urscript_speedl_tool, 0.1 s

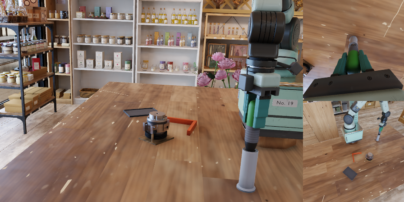R 261 243 760, -1 100 0, 29 0 -96, 33. Camera 430, 1 26 97, 100 -3 0

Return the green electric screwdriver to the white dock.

speedl(in_tool([0.000, -0.001, 0.012, 0.00, 0.00, 0.00]), a=5)
rq_move(191)
